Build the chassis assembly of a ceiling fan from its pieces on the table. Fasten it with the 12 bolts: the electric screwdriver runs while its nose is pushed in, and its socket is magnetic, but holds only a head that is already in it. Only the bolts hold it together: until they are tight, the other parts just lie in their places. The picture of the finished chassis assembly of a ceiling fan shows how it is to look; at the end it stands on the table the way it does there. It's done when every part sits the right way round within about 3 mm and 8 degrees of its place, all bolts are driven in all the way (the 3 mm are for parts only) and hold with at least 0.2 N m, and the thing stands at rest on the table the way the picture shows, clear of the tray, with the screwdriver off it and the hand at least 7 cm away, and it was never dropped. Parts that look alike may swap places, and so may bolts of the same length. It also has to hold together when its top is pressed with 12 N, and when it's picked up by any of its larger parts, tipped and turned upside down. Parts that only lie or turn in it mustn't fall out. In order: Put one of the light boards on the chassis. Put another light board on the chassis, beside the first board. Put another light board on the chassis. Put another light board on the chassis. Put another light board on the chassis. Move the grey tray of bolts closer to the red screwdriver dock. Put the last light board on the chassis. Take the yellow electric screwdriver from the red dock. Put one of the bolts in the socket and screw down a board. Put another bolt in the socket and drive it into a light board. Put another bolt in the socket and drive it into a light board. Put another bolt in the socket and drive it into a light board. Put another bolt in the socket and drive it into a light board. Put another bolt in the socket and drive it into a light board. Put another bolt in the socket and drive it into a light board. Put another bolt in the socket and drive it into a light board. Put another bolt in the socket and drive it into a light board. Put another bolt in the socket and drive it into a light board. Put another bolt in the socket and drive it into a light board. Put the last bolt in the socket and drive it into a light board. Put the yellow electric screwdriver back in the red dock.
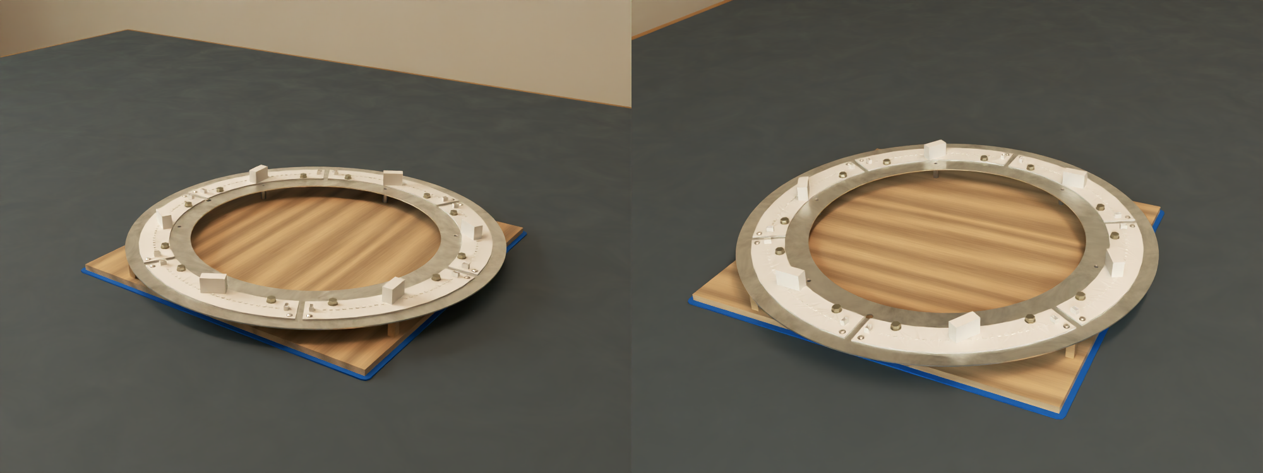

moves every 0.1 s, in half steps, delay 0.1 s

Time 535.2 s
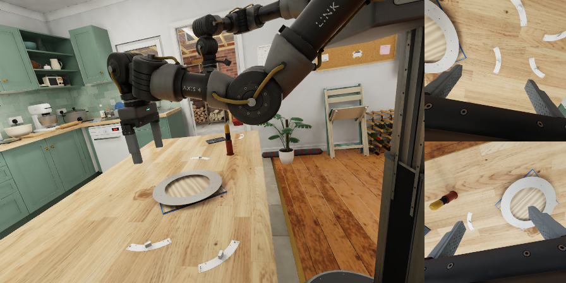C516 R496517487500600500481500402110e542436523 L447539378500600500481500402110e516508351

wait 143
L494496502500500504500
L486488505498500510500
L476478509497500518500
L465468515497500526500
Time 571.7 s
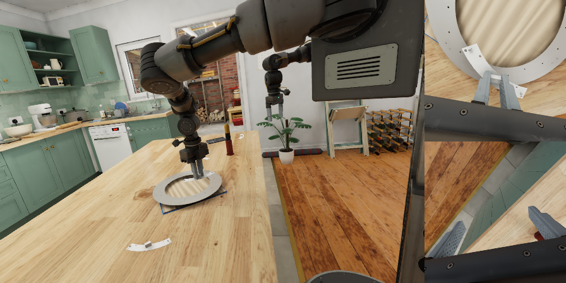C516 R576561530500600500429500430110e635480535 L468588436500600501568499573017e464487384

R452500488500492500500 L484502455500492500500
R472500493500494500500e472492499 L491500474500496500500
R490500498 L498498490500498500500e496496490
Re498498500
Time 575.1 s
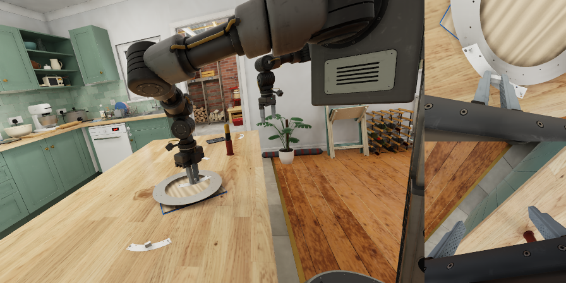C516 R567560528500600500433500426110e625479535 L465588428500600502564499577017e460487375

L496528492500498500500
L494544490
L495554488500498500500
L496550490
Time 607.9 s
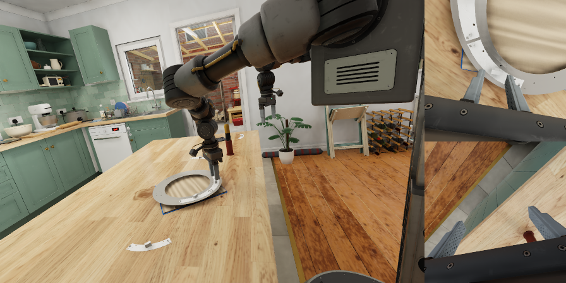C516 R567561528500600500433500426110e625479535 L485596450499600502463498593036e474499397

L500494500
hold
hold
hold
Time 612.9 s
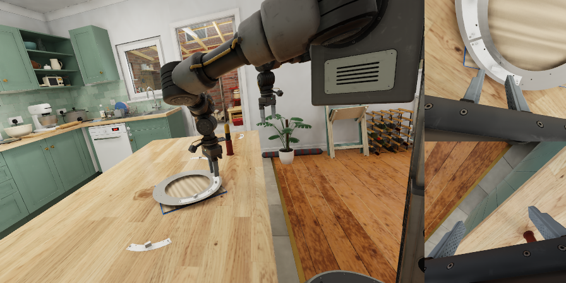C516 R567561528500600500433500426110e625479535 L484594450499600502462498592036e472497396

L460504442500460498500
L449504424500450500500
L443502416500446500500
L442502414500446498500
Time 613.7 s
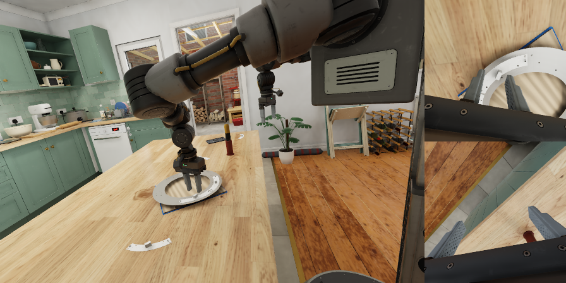C516 R567561528500600500433500426110e625479535 L463595420500600501411500546036e460499365

L441506418498446500500
L439506417498446500500
L441504418500446500500
L443504420500446500500
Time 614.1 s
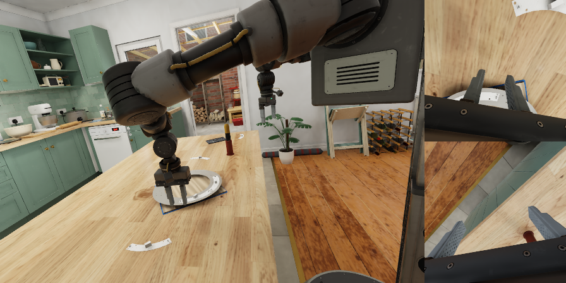C516 R567560528500600500433500426110e625479535 L450596402500600500400500506036e457499349

L443504424500444500500e500492444
L445502428500446500500
L449502430500452500500
L460502440500462500500
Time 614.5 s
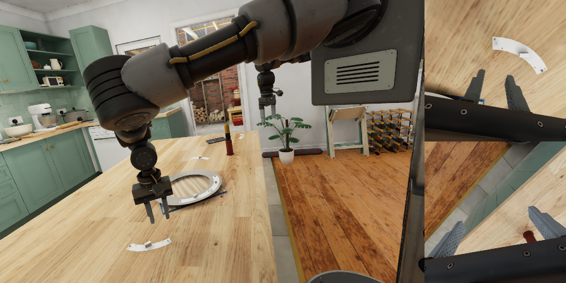C516 R567560528500600500433500426110e625479535 L436596383500600500408500461036e458498333

L474500459500474500500
L485498477500486500500
hold
hold
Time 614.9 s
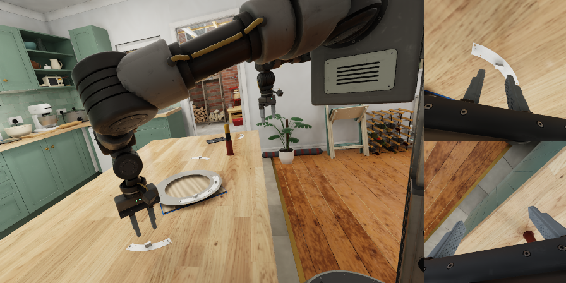C516 R567560528500600500433500426110e625479535 L431597376500600500416500446036e458498329

L500500500498500500500
L500500500
hold
hold
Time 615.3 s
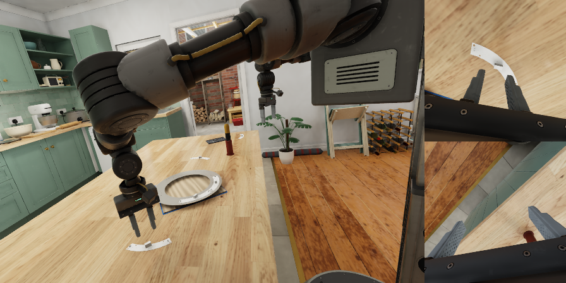C516 R567561528500600500433500426110e625479535 L431597376500600500416500446036e458498330

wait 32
L500502500
L498516496500502500500
L496530492
L496540490500504500500
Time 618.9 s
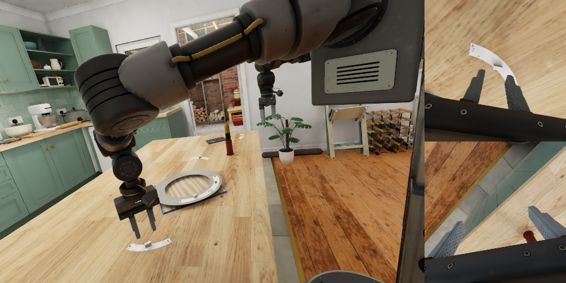C516 R567561528500600500433500426110e625479535 L431599375500600500416500446036e458499330

L494542494
L498534496
L500520498502502500500
L500510498
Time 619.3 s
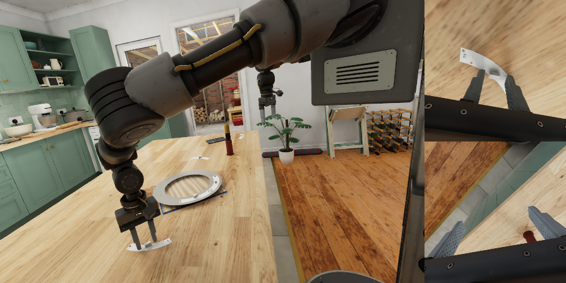C516 R567561528500600500433500426110e625479535 L430607374500600500415500448036e459503332

hold
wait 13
L500500500500500500464
hold
hold
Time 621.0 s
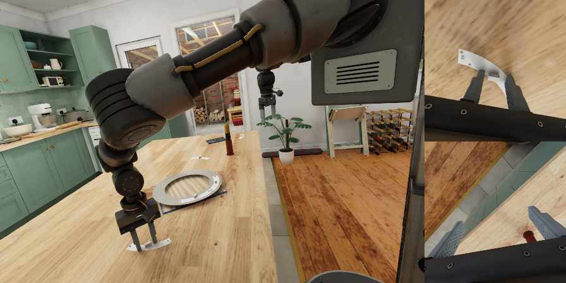C516 R567561528500600500433500426110e625479535 L430608374500600500414500448036e459504332

hold
hold
hold
hold
hold
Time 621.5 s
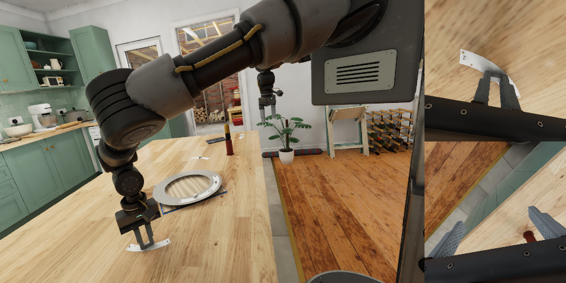C516 R567561528500600500433500426110e625479535 L430608374500600500414501448017e459504332

hold
L500494500
L500486500
L502474504
L504464510500502500500
L505464528500510500500
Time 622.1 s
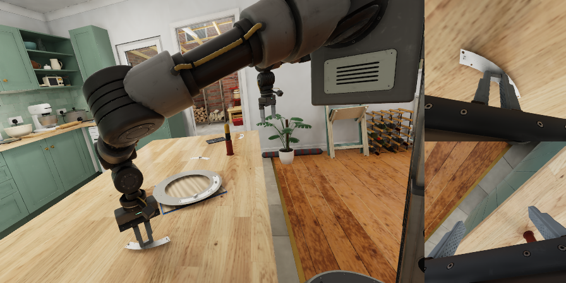C516 R567561528500600500433500426110e625479535 L430605374500600500414500448017e459503331

L504470552500518500500
L505480574498526500500e491488566
L502486594498532500500
L504492602500536500500
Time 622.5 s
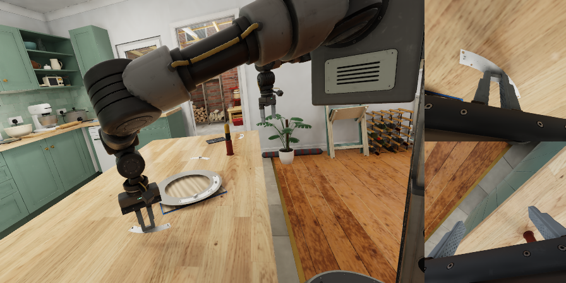C516 R567560528500600500433500426110e625479535 L431598384500600500408500460017e457499338

L506494604500536500500
L508496604500536502500
L510498604500536502500
L510500600500534500500
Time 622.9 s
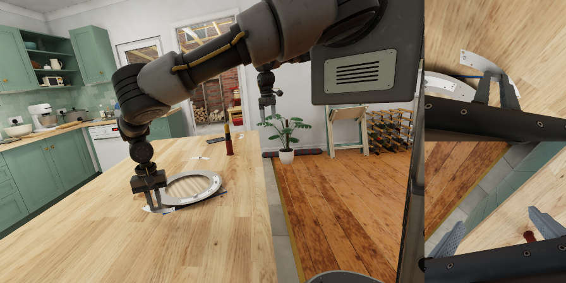C516 R567561528500600500433500426110e625479535 L432597407500600500401500486017e459500361

L506500596500534500500
L503508576500528502500
L502516556500520502500
L499520530
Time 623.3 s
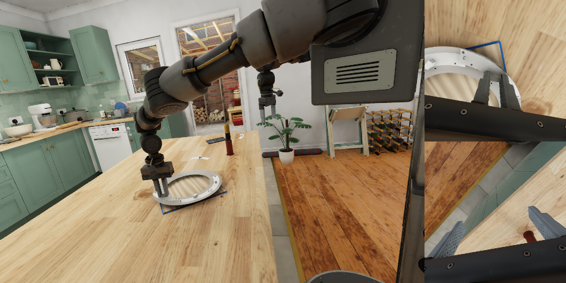C516 R567561528500600500433500426110e625479535 L434598427501600500401501510017e467501384

L498518510502504502500
L498514500e504508502
L498506498500500500500
hold
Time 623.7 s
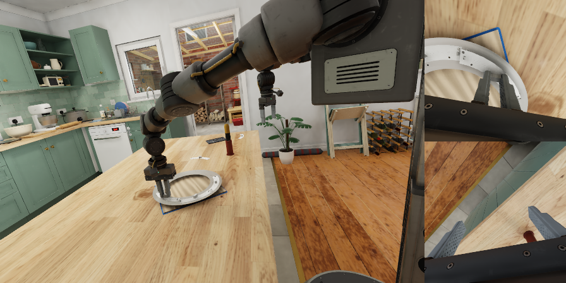C516 R567561528500600500433500426110e625479535 L433601431500600500401500515017e472504392

hold
hold
hold
hold
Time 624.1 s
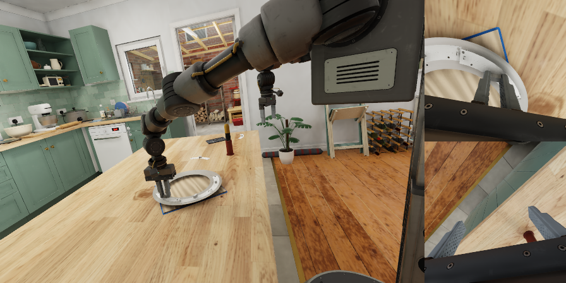C516 R567561528500600500433500426110e625479535 L433601431500600500401500515017e473504393

hold
L500500500
hold
hold
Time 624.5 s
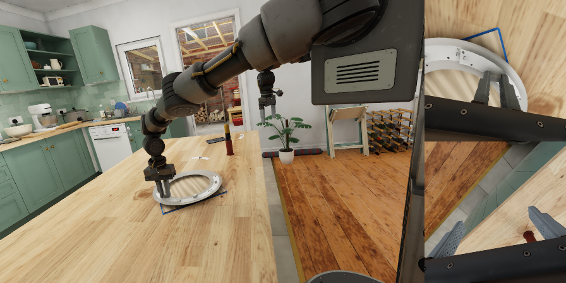C516 R567561528500600500433500426110e625479535 L433601431500600500401500515017e473504393

hold
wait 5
L498502500
L496506498e500504500
L498506498502502500500
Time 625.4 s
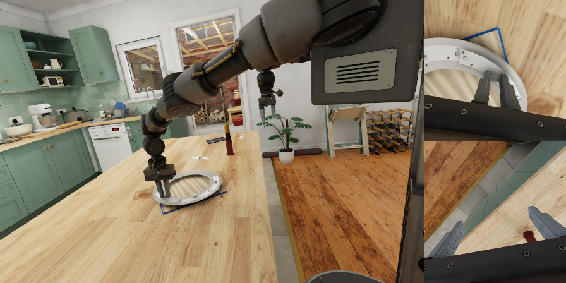C516 R567560528500600500433500426110e625479535 L433602431500600500401500515017e474505393

L498506500
L498506498500500500500
L498508498
hold
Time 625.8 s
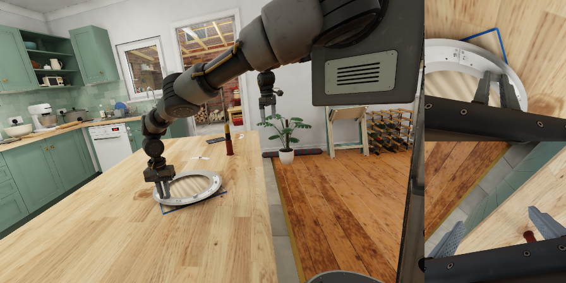C516 R567560528500600500433500426110e625479535 L433602431500600501401500516017e473505393

hold
hold
hold
hold
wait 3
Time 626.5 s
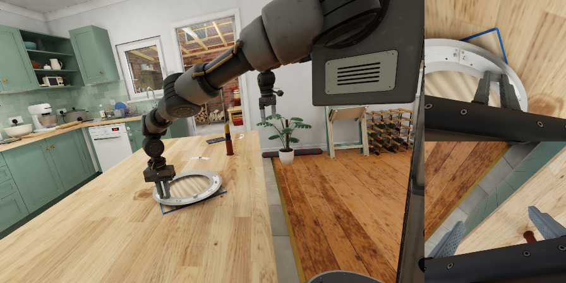C516 R567560528500600500433500426110e625479535 L433602431500600501401500516017e473505393

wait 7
L496506498
hold
L494506498
L496504500
L496504500
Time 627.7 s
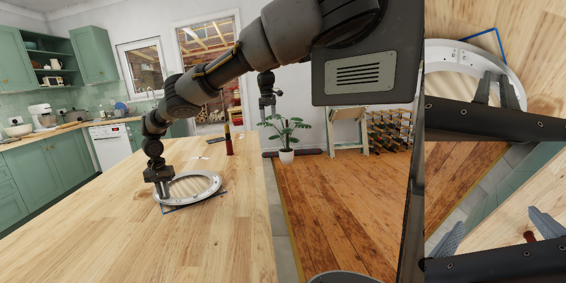C516 R567560528500600500433500426110e625479535 L432603431500600501401500516017e474506394

hold
L496506500
L496506500500500500500
hold
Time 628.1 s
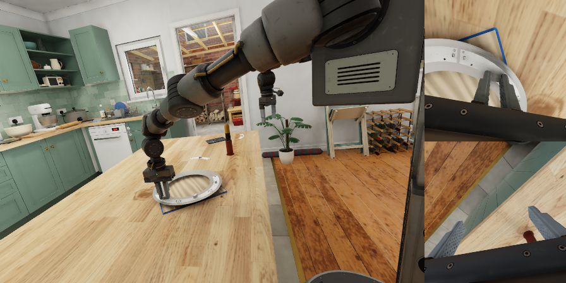C516 R567560528500600500433500426110e625479535 L432603431500600500401500516017e475506395

hold
hold
hold
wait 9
L498504500500500500519
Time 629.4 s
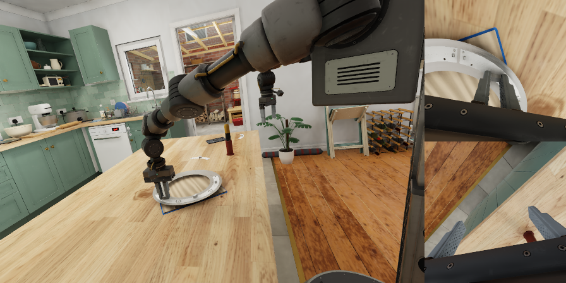C516 R567560528500600500433500426110e625479535 L432603431501600500401501516017e476507396

L496502500
L498500500
hold
L500490498
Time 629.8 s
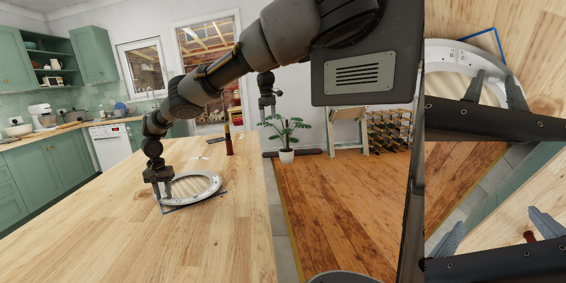C516 R567561528500600500433500426110e625479535 L432603431501600500401501516036e476507396

L502474498
L500460500
L498456500
L498464500
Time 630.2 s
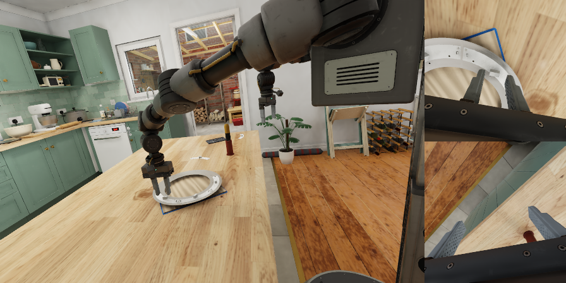C516 R567560528500600500433500426110e625479535 L432597431500600500401500516036e471502392

L498482498500500500500
hold
L500500500
hold
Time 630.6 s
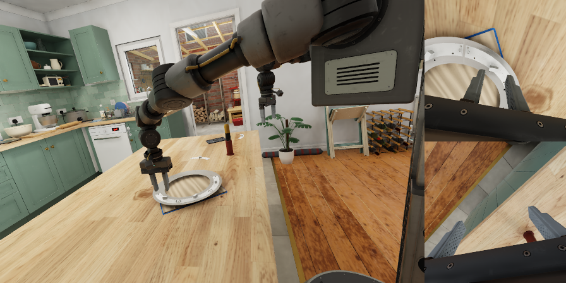C516 R567561528500600500433500426110e625479535 L431593431500600500401500516036e469499389

hold
hold
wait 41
L502500492
L507500478500502500500
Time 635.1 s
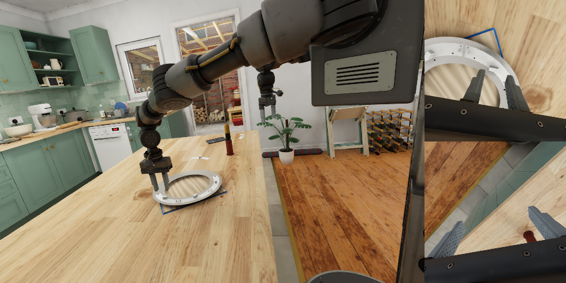C516 R567561528500600500433500426110e625479535 L431593431500600500401500516036e469499389

L514500453500506500500
L523500425500510500500
L528500405500512500500
L528500399502512500500
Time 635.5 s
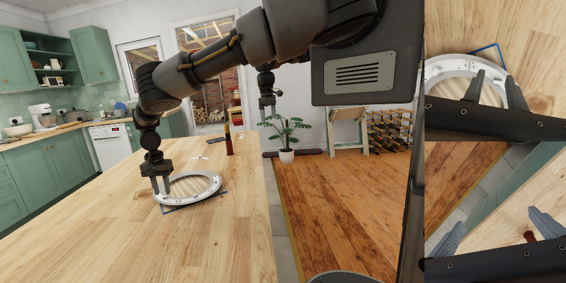C516 R567561528500600500433500426110e625479535 L435594421500600500402500520036e461497374

L528500399500512498500
L524504395500512498500
L522506395500514498500e494488396
L524504395500514500500
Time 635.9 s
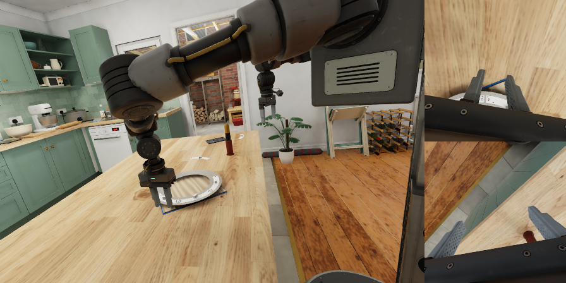C516 R567561528500600500433500426110e625479535 L440594399500600500404500529036e456496347

L526500397500512500500
L526502397500512498500
L524502399500514498500
L522502401500514500500
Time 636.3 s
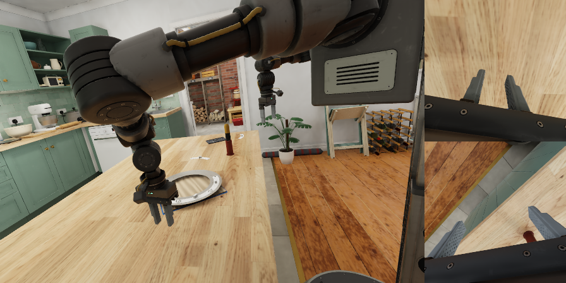C516 R567561528500600500433500426110e625479535 L446594376500600501408500539036e458493325

L524504399498512500500
L526506399498512500500
L528508395500514500500
L528508397500514498500
